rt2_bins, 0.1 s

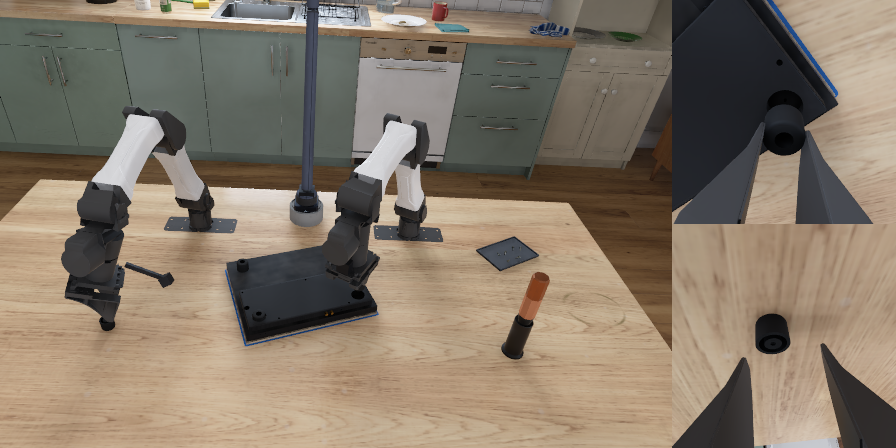R 458 -395 61, 13 -35 -93, 96 26 4, 51. L 366 139 94, -1 0 -100, 50 87 -1, 28. Camera 1206 47 850, -81 3 -58, 0 100 5

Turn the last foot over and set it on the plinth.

0 127 123 126 122 128 128 81 128 128 124 128 128 128 169
